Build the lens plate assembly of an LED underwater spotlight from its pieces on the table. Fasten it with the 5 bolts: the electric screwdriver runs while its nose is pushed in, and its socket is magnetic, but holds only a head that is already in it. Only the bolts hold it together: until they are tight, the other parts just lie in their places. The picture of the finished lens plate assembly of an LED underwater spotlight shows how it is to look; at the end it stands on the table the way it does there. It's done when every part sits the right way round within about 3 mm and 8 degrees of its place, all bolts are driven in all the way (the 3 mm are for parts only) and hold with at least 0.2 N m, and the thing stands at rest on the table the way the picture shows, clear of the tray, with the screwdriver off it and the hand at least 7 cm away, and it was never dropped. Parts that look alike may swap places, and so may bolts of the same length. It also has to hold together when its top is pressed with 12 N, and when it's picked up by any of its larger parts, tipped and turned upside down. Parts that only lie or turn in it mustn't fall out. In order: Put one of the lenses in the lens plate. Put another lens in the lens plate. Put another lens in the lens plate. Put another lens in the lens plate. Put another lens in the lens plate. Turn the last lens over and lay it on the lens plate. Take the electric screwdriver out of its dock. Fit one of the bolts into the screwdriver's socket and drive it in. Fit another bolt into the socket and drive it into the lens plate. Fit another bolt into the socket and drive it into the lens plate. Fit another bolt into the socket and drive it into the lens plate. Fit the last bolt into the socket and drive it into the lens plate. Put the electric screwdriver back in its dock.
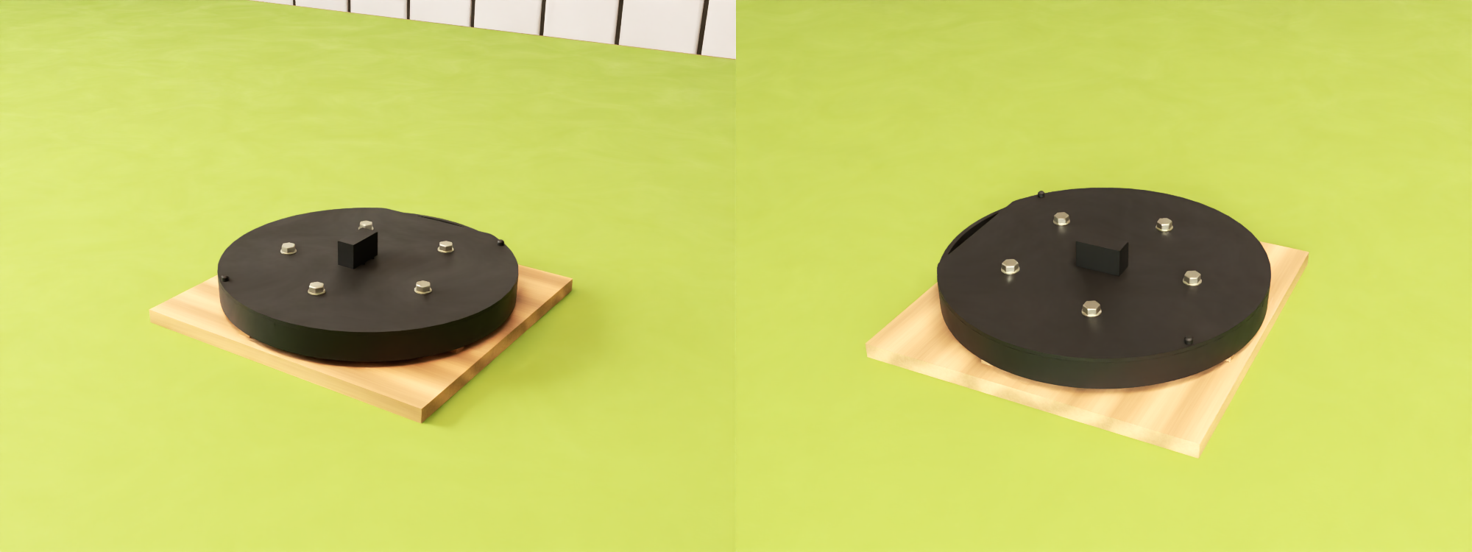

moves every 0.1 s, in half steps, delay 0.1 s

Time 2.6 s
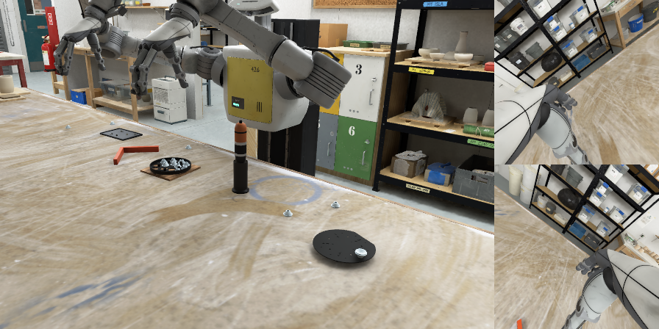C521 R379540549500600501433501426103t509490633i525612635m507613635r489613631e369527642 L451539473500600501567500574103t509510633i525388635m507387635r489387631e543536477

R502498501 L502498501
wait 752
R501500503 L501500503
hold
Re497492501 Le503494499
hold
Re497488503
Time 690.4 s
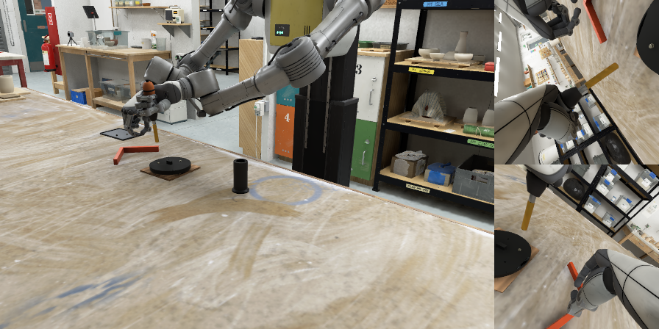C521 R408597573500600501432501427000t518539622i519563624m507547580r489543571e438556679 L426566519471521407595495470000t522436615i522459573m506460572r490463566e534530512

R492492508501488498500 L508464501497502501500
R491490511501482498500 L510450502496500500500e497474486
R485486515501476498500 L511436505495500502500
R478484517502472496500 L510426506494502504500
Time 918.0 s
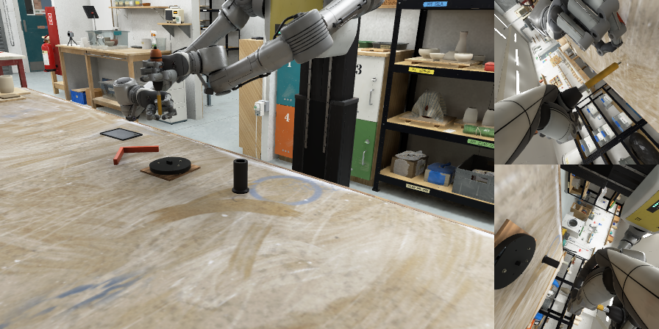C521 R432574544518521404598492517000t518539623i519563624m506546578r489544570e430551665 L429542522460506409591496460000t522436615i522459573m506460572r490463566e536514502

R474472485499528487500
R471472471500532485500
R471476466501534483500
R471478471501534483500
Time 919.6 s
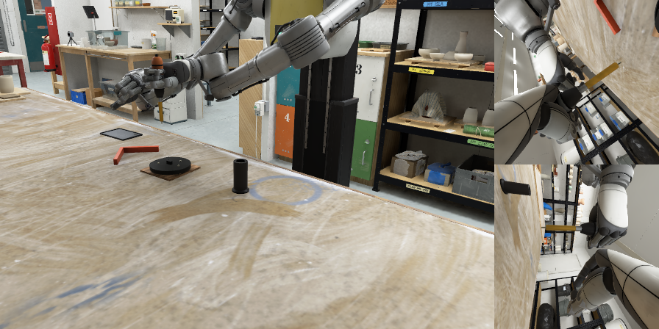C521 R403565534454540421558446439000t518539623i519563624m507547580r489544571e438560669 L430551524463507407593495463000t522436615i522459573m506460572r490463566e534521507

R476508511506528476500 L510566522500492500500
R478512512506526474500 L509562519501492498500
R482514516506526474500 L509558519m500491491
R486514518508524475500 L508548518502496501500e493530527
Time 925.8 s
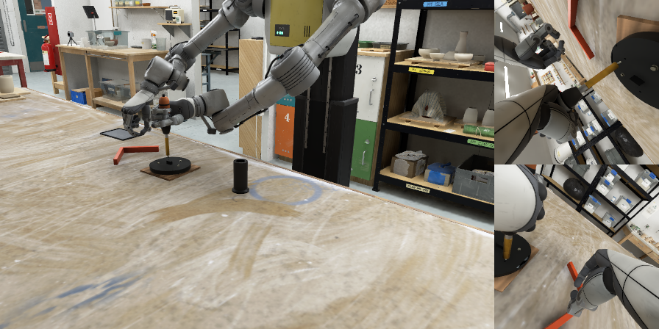C521 R408597573500600501431500427000t518539623i519563624m507547580r489544571e428546681 L432577532470507405595495470000t522436615i522459573m506460572r490463566e532537519

hold
Lm500490492
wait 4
Lm499490492
hold
hold
hold
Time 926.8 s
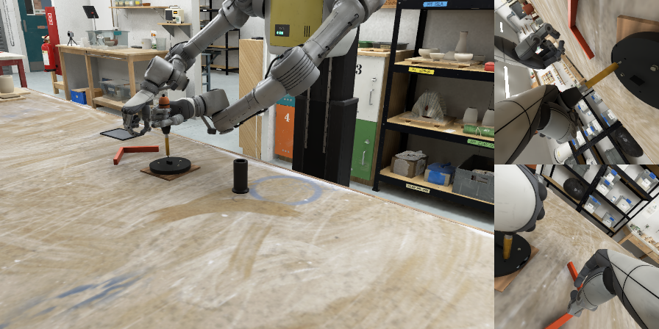C521 R408597573500600501431500427000t518539623i519563624m507547580r489544571e428546681 L432577532470507405595495470000t522436615i522459573m506460572r490463566e532537519

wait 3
Lm500490492
hold
Lr499492494
hold
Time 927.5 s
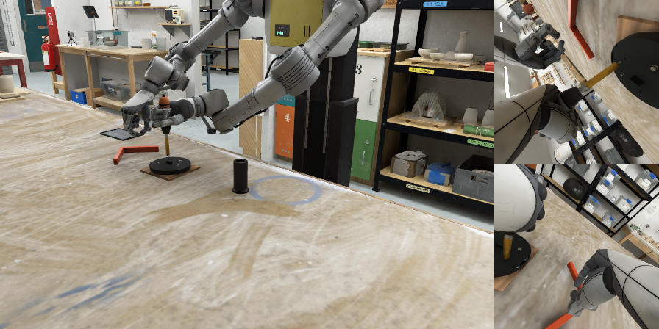C521 R408597573500600501431500427000t518539623i519563624m507547580r489544571e428546681 L432577532470507405595495470000t522436615i522459573m506460572r490463566e532537519

hold
hold
L504502500
L506506500
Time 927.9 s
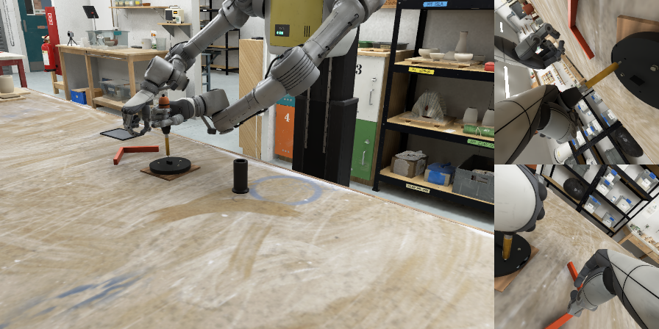C521 R408597573500600501431500427000t518539623i519563624m507547580r489544571e428546681 L432577532470507405595495470000t522436615i522459573m506460572r490463566e532537520

L506506502m501490492
L504502502
L502502501
L502502501
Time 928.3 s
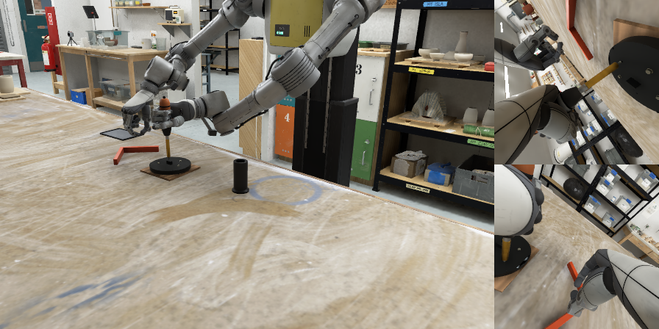C521 R408597573500600501431500427000t518539623i519563624m507547580r489544571e428546681 L433579532470507405595495470000t522436615i522459573m506460572r490463566e532538520

L503500499r500492493
L505500498
Lm500491491
R503498499 L504498502
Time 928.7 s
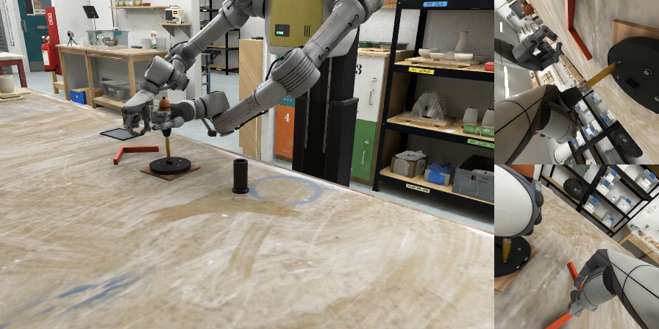C521 R408597573500600501431500427000t518539623i519563624m507547580r489544571e428546681 L433580532470507405595495470000t522436615i522459573m506460572r490463566e532538520

Lr499492493
L501496503
hold
L500498500m499490492
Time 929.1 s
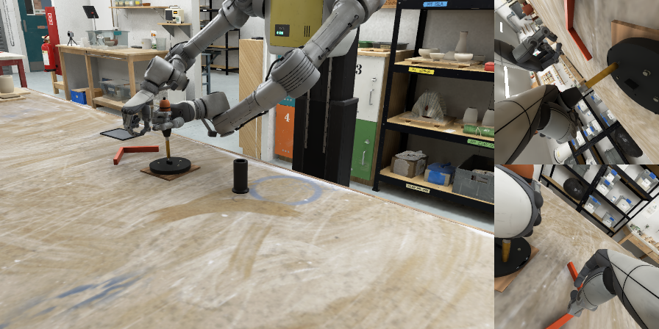C521 R408597573500600501431500427000t518539623i519563624m507547580r489544571e428546681 L433580532470507405595495470000t522436615i522459573m506460572r490463566e532538520

L501498498
L503498497
hold
L506498500
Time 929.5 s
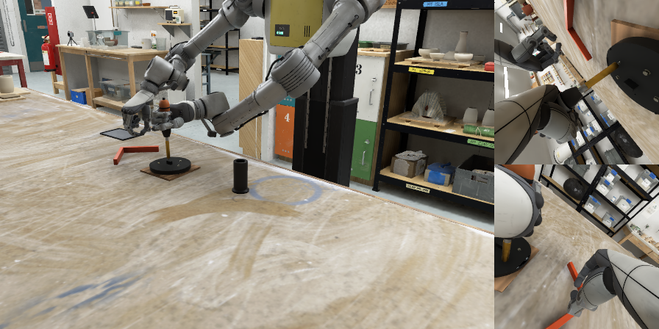C521 R408597573500600501431500427000t518539623i519563624m507547580r489544571e428546681 L433580531470507405595495470000t522436615i522459573m506460572r490463566e532538520

hold
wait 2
L502498501m500490492
hold
hold
